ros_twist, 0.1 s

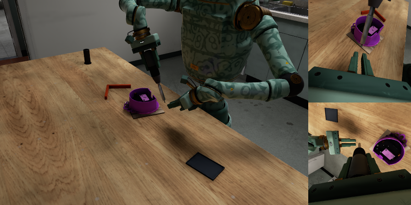R 484 90 246, -14 38 -91, 55 -74 -40, 37. L 451 186 97, 27 -76 -60, -94 -34 1, 11. Base. Camera 1039 873 649, -50 -70 -52, -82 57 2

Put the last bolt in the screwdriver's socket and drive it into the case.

right_twist: {linear: {x: 0.065, y: -0.140, z: 0.045}, angular: {x: -0.57, y: -0.20, z: 0.00}}
right_gripper: {position: 0.027}
left_twist: {linear: {x: 0.006, y: -0.012, z: 0.022}, angular: {x: -0.48, y: -0.12, z: -0.22}}
left_gripper: {position: 0.020}
cmd_vel: {linear: {x: 0.000, y: 0.000}, angular: {z: 0.00}}
